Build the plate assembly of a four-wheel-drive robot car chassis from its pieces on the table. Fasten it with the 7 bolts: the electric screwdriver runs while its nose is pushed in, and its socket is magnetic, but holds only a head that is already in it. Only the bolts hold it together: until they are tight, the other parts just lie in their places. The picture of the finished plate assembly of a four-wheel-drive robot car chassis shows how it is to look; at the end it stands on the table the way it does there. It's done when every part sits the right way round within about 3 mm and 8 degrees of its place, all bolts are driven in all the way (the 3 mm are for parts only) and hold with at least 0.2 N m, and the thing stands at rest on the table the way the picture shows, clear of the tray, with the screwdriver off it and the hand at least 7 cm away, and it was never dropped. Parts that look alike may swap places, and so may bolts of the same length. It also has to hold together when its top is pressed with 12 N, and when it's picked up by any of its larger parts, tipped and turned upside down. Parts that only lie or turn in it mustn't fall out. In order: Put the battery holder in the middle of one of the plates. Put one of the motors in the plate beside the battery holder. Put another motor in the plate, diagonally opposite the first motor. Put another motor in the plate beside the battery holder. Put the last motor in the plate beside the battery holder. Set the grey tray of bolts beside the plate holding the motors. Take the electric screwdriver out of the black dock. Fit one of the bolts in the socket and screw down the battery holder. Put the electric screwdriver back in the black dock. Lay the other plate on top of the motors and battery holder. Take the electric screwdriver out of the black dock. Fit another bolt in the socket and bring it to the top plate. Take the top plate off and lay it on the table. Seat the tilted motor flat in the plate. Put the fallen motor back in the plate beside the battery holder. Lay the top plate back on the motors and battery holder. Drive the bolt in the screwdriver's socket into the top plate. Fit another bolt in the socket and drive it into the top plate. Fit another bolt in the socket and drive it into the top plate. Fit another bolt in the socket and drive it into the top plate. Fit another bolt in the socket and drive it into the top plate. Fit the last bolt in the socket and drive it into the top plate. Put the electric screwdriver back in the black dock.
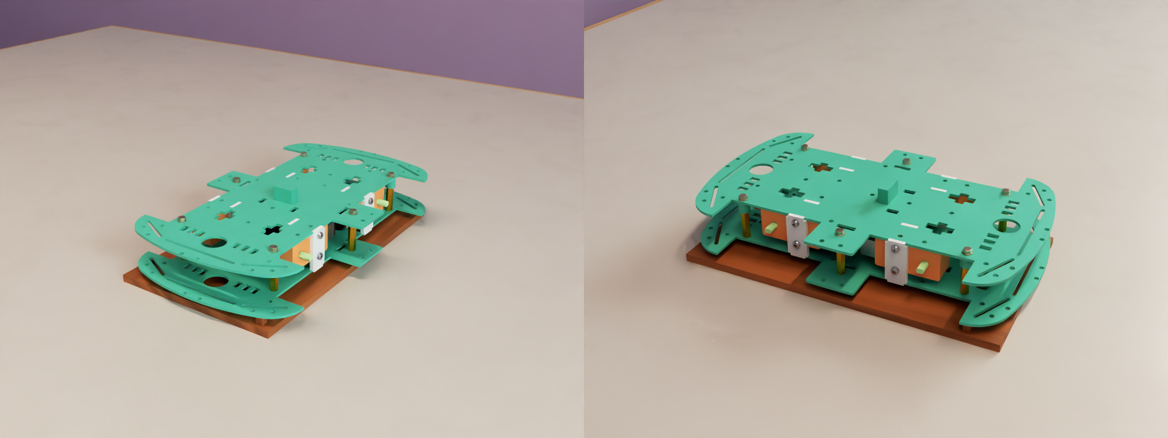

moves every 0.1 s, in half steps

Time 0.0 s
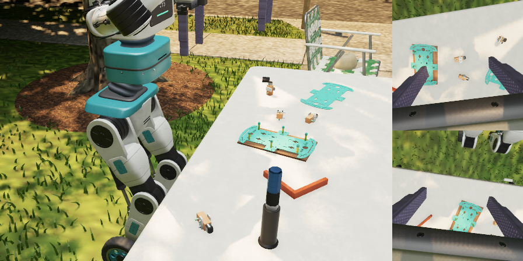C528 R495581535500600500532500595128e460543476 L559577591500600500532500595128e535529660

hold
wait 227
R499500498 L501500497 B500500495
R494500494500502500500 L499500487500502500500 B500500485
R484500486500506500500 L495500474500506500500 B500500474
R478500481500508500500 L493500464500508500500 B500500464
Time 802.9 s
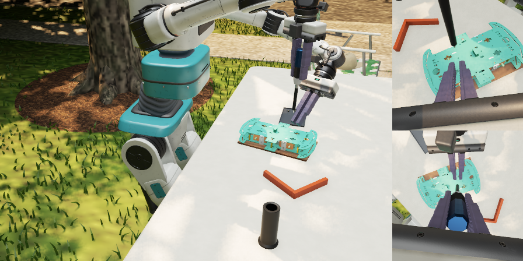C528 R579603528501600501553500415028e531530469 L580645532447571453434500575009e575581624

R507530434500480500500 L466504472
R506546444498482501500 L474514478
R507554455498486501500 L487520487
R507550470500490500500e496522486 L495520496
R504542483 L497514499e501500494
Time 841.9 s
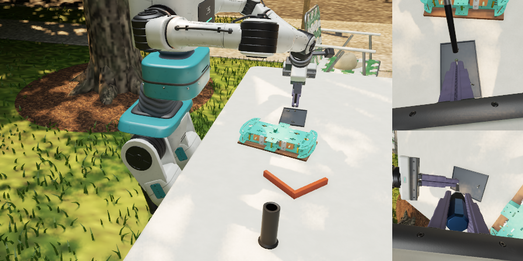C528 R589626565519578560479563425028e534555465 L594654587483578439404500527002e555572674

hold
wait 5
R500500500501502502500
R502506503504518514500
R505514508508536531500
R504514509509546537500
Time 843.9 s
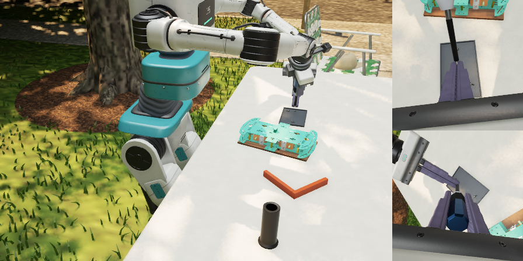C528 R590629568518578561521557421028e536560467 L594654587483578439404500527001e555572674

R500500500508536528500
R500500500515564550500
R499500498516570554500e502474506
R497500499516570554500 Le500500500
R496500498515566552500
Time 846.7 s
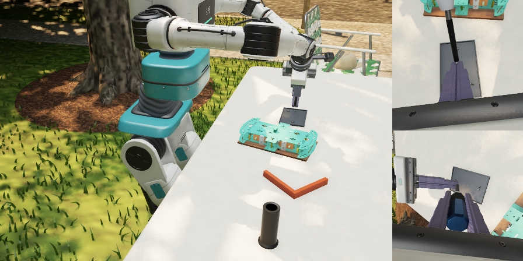C528 R590630567518578560478563425028e536558468 L594654587483578439404500527001e555572674

hold
hold
hold
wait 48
R499496498
R497490495
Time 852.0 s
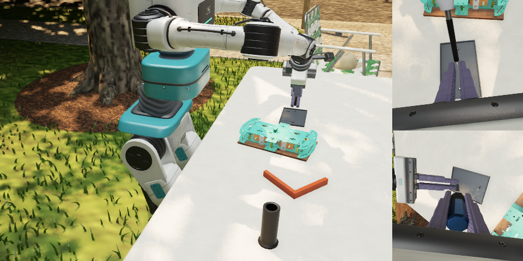C528 R590629567518578560478563425028e536558468 L594654587483578439404500527009e555572674

R495482489499498498500
R493476485494496499500
R489470479486490497500 L500496500
R487464473478484495500 L501492502
R482462469469476496500 L498484497500504500500
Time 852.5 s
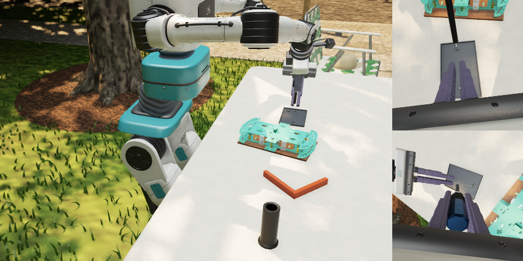C528 R588623562516583553486555418028e535550466 L594653587483578439404500527009e555572674

R476462466463470495500 L496476486500510500500
R472468461461468494500 L493470467500516500500
R469476458460466497500 L490468447498520501500
R469484458460466500500 L486470433498522501500
R472490461462466503500 L482474424499522503500
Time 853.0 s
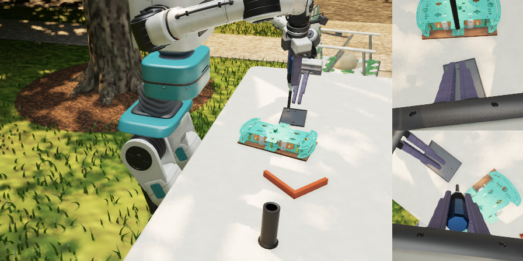C528 R579615550506598519518518403028e536537474 L591645574472577443410499543009e562571667

R478500466467468504500 L481478419497522502500e543498437
R484510475472474504500 L482484416497522502500
R489518483481482503500 L483488414497522502500
R493520493489490502500 L483494414497520502500
R498518497 L483500414495522503500
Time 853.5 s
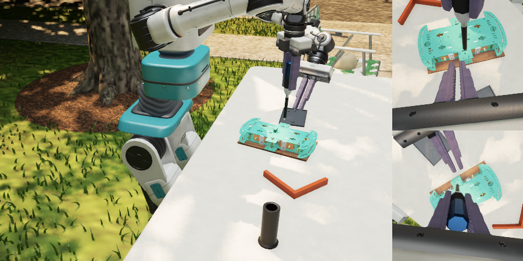C528 R576618546501600501536500407028e538534482 L587642552459575447420499560009e572573647

R499514498 L485504417495522503500
R500506500500500500500 L485514429494522502500
L488522444494520502500
L492526462497512502500
L495526477498506501500
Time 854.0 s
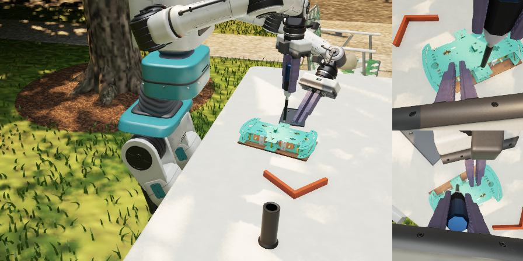C528 R576620545501600500536500407028e538535482 L583646535447571453433499574009e576579624

L499522491499504498500
L502514499
L500506500
L500502500
hold
hold
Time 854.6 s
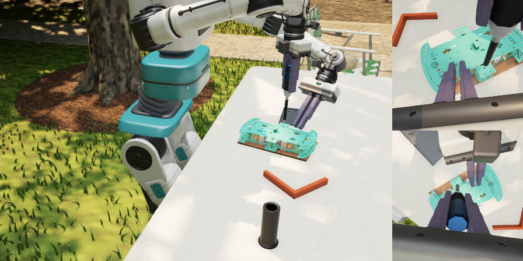C528 R576620545501600500536500407028e538535482 L583649533447571453434500575009e575581622

hold
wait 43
R499502498 L500502500
R499506498 L500504500
R497510499 L500508500
R498512501 L502510499
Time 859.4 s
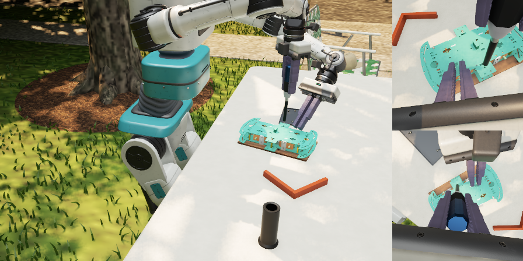C528 R576622545501600500536500407028e538536482 L583650533447571453434500575009e575581622

R500510500 L502510499501500502500
R499506498 L500508500
R499502498 L501506502
R500502500
hold
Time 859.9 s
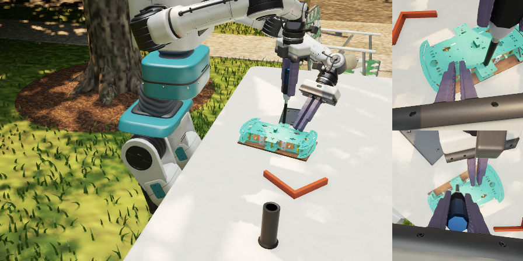C528 R576623545501600500536500407028e539537482 L584651533446570454434499575009e575582620

hold
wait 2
R499500498
R502500499
hold
R501502502
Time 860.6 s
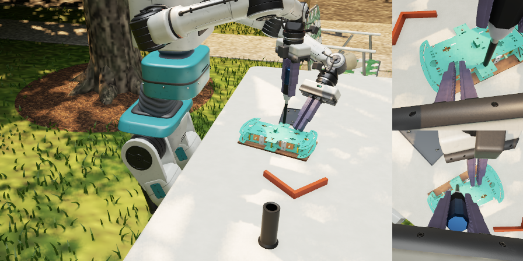C528 R576623545501600500536500407028e539537482 L584651533446570454434499575009e575582620

R499502503
R498502501
R497500499
R498498497
R501498497
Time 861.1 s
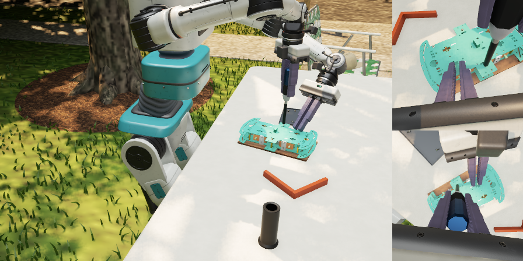C528 R575624545502600500536500407028e539537482 L584651533446570454434499575009e575582620

R503498501
R502498503
R499498503
R498500501
R499502498
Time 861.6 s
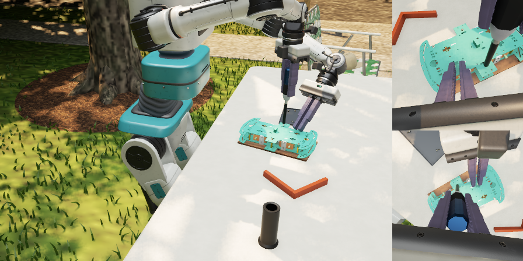C528 R575624545502600500536499407028e539537482 L584651533446570454434499575009e575582620

hold
hold
R500500500
hold
hold
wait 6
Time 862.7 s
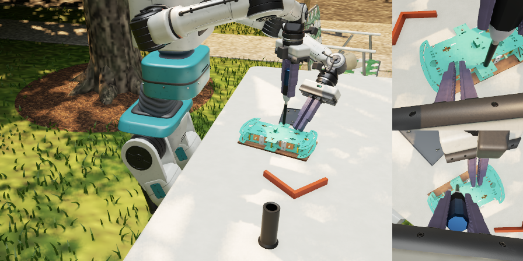C528 R576624545502600500536500407028e539537482 L584651533446570454434499575009e575582620

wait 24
R500504500
R498508501
R498510501
R498514501
R500518500
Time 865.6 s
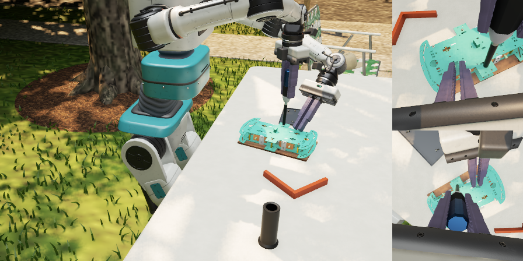C528 R575625545502600500536499407028e539538482 L584651533446570454434499575009e575582620

R500518500
hold
hold
hold
hold
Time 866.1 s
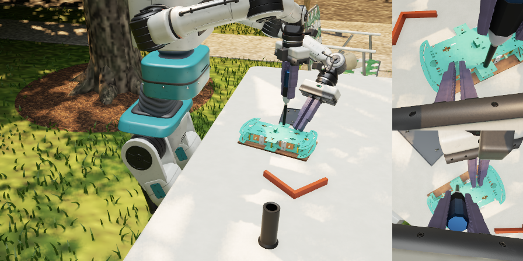C528 R576626546502600500536499407028e539538483 L584651533446570453434500575009e575582620

hold
hold
hold
hold
hold
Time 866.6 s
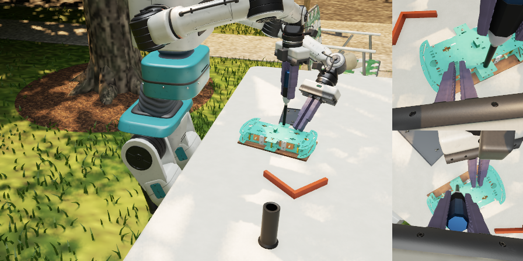C528 R576626546502600500536499407028e539538483 L584651533446570454434499575009e575582620

hold
hold
R499514498
R500516500
R500520500
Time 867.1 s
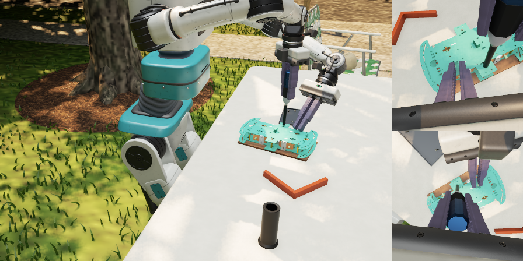C528 R576626545502600500536499407028e539538483 L584651533446571454434499575009e575582620

hold
hold
hold
hold
hold
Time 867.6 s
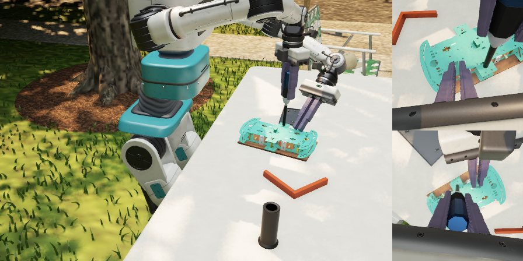C528 R576627546501600500536499407028e540539483 L584651533446571454434500575009e575582620

hold
hold
hold
hold
hold
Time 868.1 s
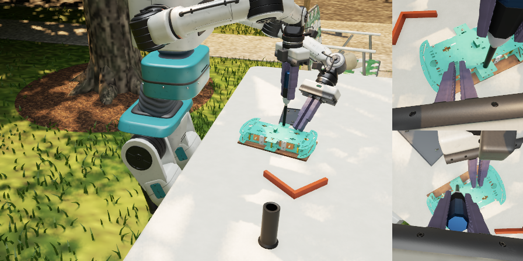C528 R576627545501600500536499407028e539539483 L584651533446571454434500575009e575582620

hold
hold
hold
hold
hold
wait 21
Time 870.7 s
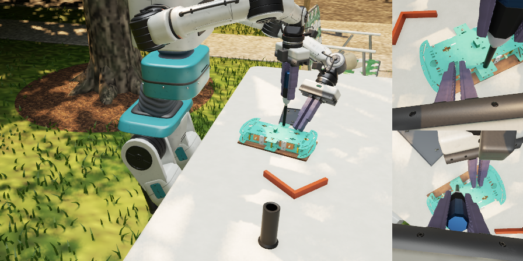C528 R576627545502600500536499407028e540539483 L584651533446571454434500575009e575582620

hold
R498514501
R498510501
R500504500
R500494500
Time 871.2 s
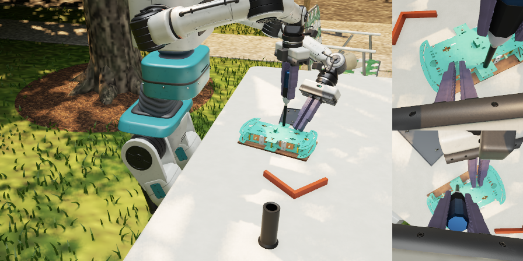C528 R576626546502600500536499407028e539538483 L584651533446570454434499575009e575582620

R500484500
R501476502 L501504502
R501462502 L501494502
R500460500 L499482503
R500466500 L498476501
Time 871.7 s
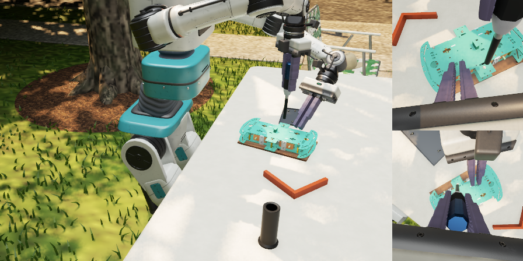C528 R576618546501600500536500407028e538535482 L584649534447571454434499575009e575581621

R499476498 L500480500
R500488500 L500488500
R500496500
hold
hold
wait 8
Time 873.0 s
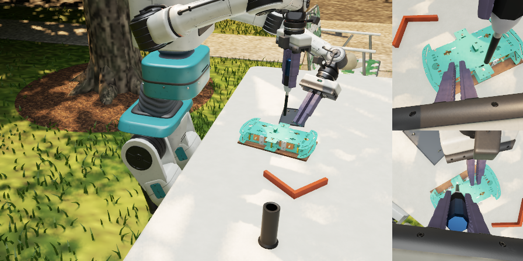C528 R576616545501600500536500407028e538534482 L583647534447571454434499575009e576580622

hold
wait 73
R497494495500502500500 L500500504498504494500
R493490485500504500500 L505498511499510487500
R487486468500510500500e483482473 L509498525498522475500e507472515
R481484453500514500500 L512498537498532463500
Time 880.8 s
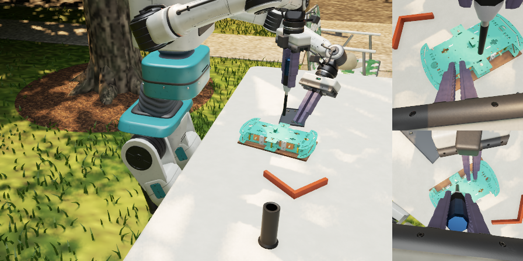C528 R574615543501600500534500406028e536532479 L584647536449574456439505579009e576577625

R478480440501516502500 L516502551500542455500
R478480429499516503500 L521506562502550451500
R475482424498516501500 L522510571506552453500
R474484422498516501500 L524512578509554454500
R471488421498516501500 L524514578511558457500
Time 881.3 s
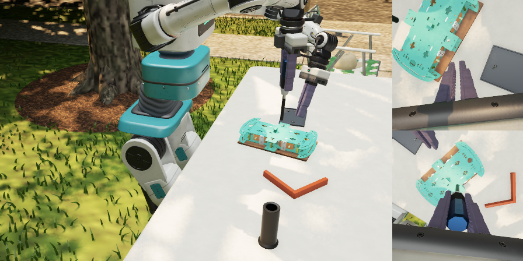C528 R568610522501600500517500401028e525528462 L590649554474594478491520598009e577567635

R471490421499514503500 L523518573514558463500
R474492422501514502500e445498445 L520522561516554466500
R474494422500514500500 L516522547517548470500
R474496422498514501500 L512516533513534480500
R475496421498514501500 L507510519510520489500
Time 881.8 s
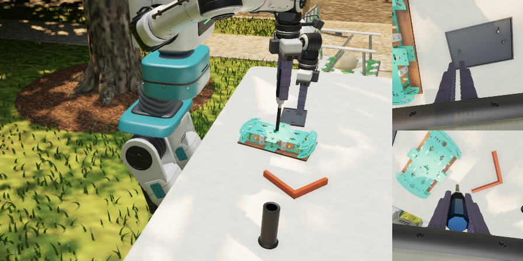C528 R560608500501600500503500400028e509529446 L595654570498600498541503591009e576563639

R474498419498514501500 L503506508504510495500
R471502419498514501500 L499502503
R470504420498514501500
R470504420498514501500e435518468
R472506423499516503500
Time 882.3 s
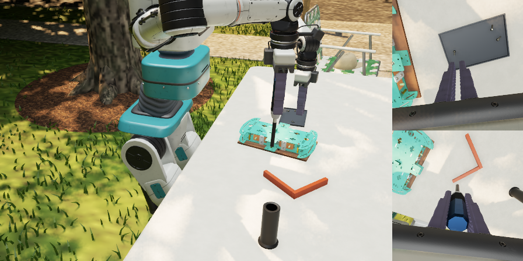C528 R553609480501600500491500400028e491535434 L596655571500600499545500589009e576563639

R474508426499518503500
R477510431498516501500
R483512440500516500500
R486508457500512500500
R490506473498508501500
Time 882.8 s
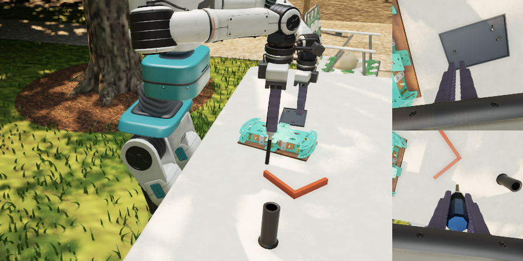C528 R546612461500600501475501403028e478542429 L596654571500600499545500589009e576563639

R497502488
hold
hold
hold
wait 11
L497506502500498500500
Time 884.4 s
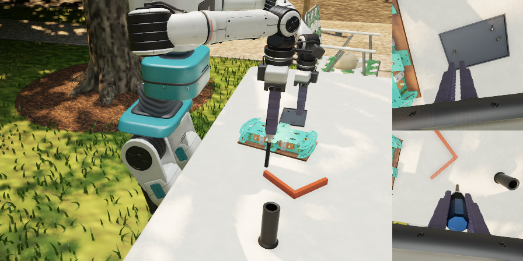C528 R546612459499600500473500404028e478543429 L596654571500600499545500589009e576563639

L494516502500494500500e501500494
L491526504500490500500
L489530502500488500500
L492528503500490500500
R500498500 L497522502
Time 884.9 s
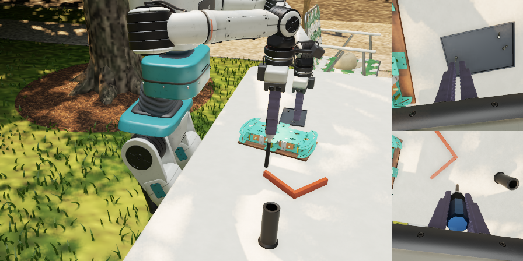C528 R546612459499600500473499404028e478542429 L593661571500600500537500593009e576565639

L497518499500498500500
L499514498
L499508498
L500506500
hold
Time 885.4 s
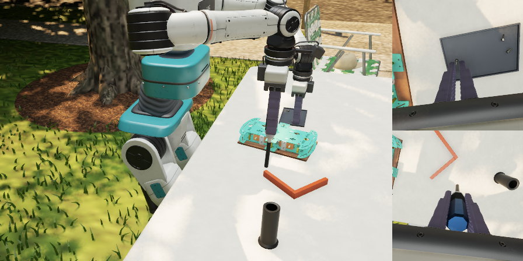C528 R546612459499600500473500404028e478542429 L593664571500600500536500593009e576567638

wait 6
L500502500500500500491
hold
hold
hold
hold
hold
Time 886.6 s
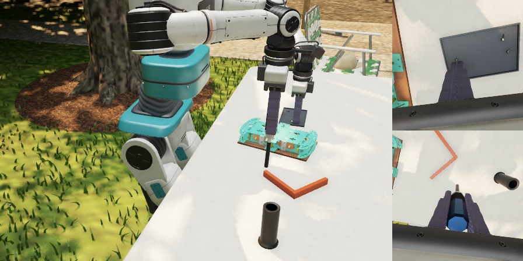C528 R546612459499600500473500404028e478542429 L593664571500600500536500593002e576567638

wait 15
R501498502502500499500 L500500500
R505496511503502498500 L500494500
R510492527508502497500 L501486502500498500500
R519488547512500497500 L499478503497488502500
R524486563516500495500 L499474506491476504500
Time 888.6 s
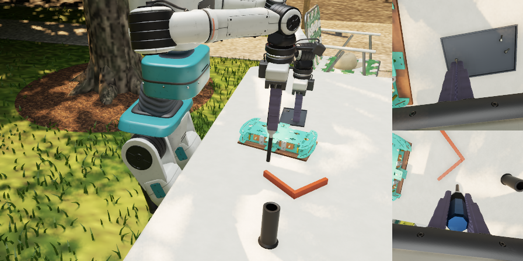C528 R548611465501600506473506404028e479542429 L593662572499600499533501595002e576566639

R530484576517500494500e528484510 L501474509485462507500
R534484583517500494500 L500476512481448512500
R536488586516500495500 L502482518478438517500
R536492589516500495500 L502488522477434520500
R536496589516500495500 L503494527477432524500e466506565
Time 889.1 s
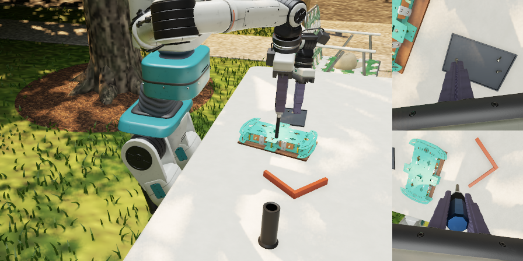C528 R556608485506598519473520406028e490538433 L593656575494598481488518598002e570567655

R535498587516500495500 L502494529477432527500
R535500587516500495500 L502494529479434530500
R535500587514500496500e549492528 L502496525481436534500
R537500588514500496500 L502496525483438537500
R537500588514500496500 L502496522483442540500e473508532
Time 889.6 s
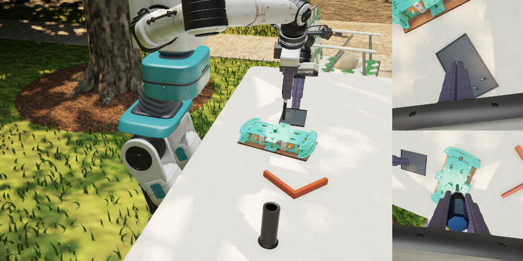C528 R566608510509594532474533409028e505536440 L594655582487589456427521565002e560570670

R537502588516502495500 L502498518483448537500
R539506587516502495500 L500502512487458532500
R538508585516500495500 L500500507492472522500
R538510585515500493500 L500500504497484514500
R539514582517500494500e544516536 L499500503497492507500
